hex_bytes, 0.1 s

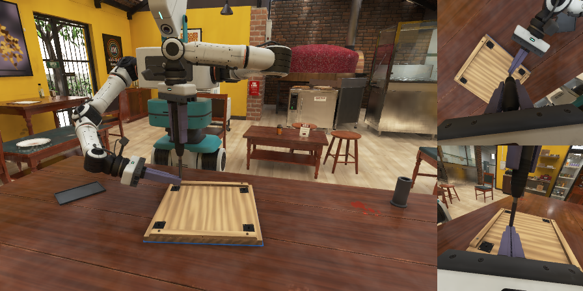R -136 362 723, 94 33 14, 14 0 -99, 1. L -123 212 724, 1 100 2, -72 0 69, 30. Base. Camera 440, 0 31 95, 100 -1 0

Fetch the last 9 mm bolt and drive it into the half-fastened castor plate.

800800800800800800FFF7FF80080780380C845FFF800800800
